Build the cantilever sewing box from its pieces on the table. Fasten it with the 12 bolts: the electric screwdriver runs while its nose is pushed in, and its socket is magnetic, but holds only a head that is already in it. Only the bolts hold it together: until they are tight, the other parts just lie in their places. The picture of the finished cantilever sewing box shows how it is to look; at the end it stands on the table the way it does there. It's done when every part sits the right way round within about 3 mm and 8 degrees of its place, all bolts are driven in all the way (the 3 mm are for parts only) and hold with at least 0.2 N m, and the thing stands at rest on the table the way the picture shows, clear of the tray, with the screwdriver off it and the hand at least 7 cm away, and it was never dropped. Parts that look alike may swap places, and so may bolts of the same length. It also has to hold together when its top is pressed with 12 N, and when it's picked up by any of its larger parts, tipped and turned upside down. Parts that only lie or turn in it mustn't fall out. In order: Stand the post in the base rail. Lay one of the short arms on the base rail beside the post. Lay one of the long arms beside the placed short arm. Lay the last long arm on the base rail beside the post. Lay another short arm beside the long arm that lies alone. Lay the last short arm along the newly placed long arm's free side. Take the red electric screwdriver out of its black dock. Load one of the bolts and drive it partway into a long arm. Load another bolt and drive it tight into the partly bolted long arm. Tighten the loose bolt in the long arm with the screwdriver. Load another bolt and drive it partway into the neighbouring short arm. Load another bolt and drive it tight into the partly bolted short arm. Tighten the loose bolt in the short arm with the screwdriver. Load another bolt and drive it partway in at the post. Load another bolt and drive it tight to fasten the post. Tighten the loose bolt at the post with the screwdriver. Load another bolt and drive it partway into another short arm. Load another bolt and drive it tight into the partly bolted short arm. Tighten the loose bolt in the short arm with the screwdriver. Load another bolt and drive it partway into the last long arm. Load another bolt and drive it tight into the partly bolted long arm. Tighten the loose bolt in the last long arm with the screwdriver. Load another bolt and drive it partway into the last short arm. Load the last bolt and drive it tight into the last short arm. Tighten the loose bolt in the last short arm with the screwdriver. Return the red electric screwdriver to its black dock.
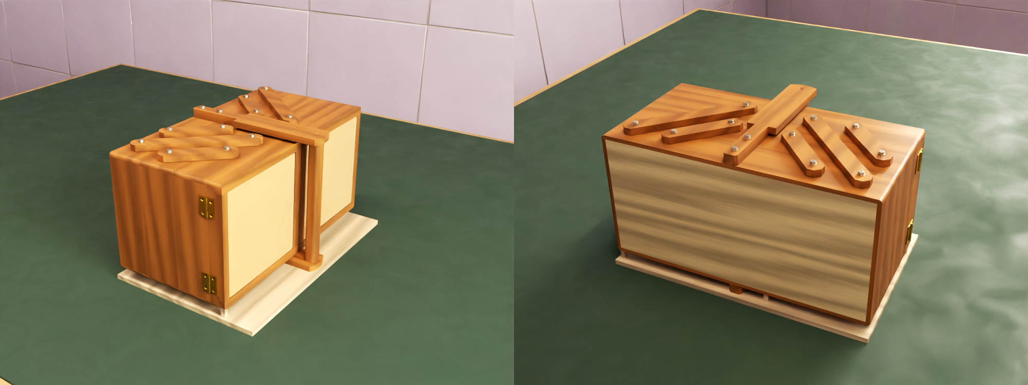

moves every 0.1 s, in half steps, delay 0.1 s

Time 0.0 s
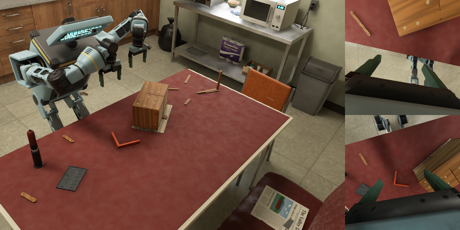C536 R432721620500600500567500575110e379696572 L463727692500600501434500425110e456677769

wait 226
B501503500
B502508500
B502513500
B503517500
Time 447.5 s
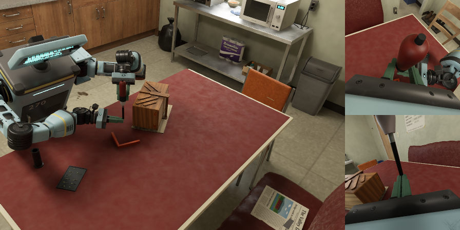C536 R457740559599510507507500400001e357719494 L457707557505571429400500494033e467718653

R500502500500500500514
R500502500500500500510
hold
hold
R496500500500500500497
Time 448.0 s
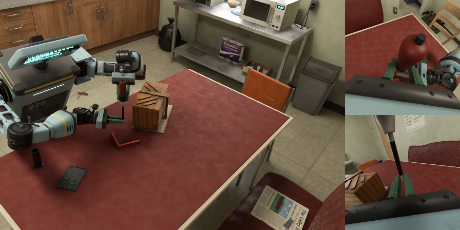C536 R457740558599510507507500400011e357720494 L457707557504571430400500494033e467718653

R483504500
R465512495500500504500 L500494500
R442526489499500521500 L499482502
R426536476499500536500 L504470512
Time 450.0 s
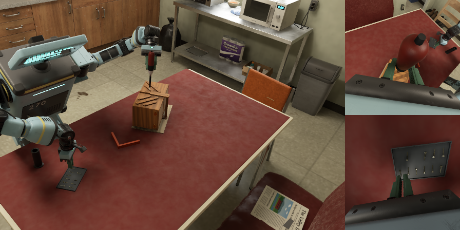C536 R395789520500600500494500400007e340694483 L488698626504571429400499494033e440704706

L539526596
R500502500 L533536587
L527542570
L521548551
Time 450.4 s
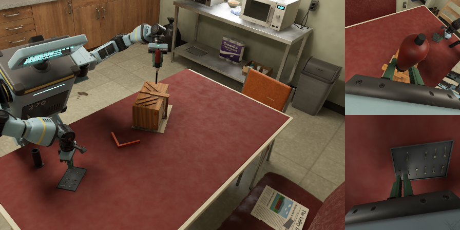C536 R395789520500600500494500400007e340694483 L497704646504571429400499494033e432700712

R500500500 L512546526
L503534508
L500516500
hold
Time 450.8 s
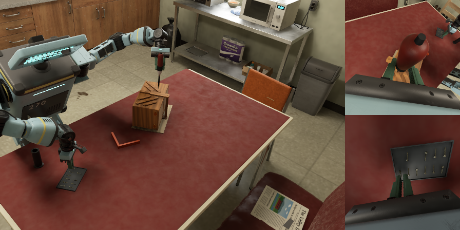C536 R395790520500600500494500400007e340694483 L500713653504571429400499494033e428700715

hold
hold
hold
hold
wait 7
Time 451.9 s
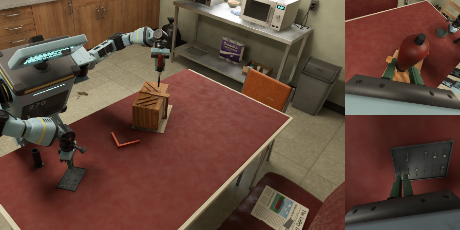C536 R395790520500600500494500400007e340694483 L500714653504571430400499494033e428700715

hold
hold
hold
hold
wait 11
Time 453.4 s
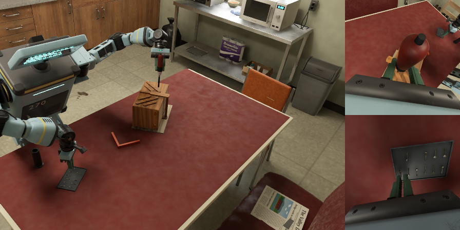C536 R395790520500600500494500400007e340694483 L500714653504571430400499494033e428700715

hold
hold
hold
hold
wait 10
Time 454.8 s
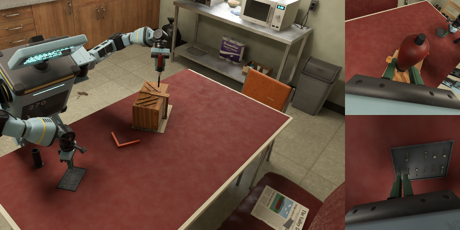C536 R395790520500600500494500400007e340694483 L500714653504571430400499494033e428700715

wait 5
R500502500500498500500 L503502499
R501504503500494500500 L504504500
R501504503500494500500 L506504500
R499504502500494500500 L506502500
R500506500500494500500 L503502499
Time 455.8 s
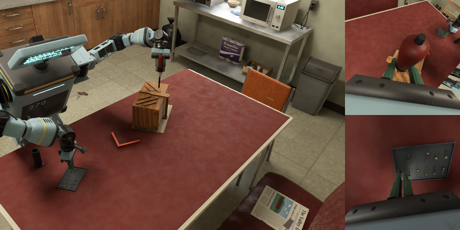C536 R395790520500600500497500400007e341695483 L501715653504571430400499494033e429700714

R502508501500494500500 L501502498
R502506501500496500500 L500502500
R501504503 L499502502
R500504500 L500502500
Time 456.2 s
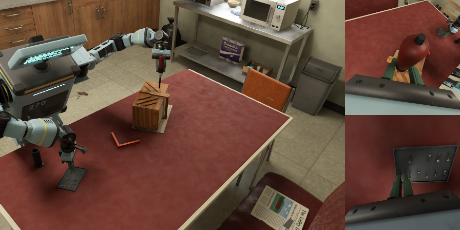C536 R396791520500600500501500400007e341696483 L501716653504571430400499494033e429700714

hold
R498502499 L502500501
R500502500
R500504500 L499498504
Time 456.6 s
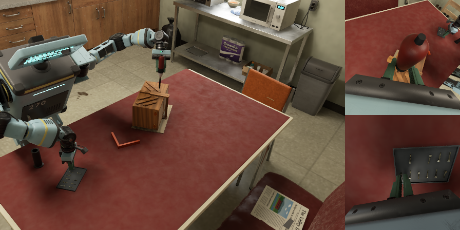C536 R396792520500600500502500400007e342696483 L501716653504571430400499494033e429700714

L495498502
L494498500
R499502502 L494498498
L499498497
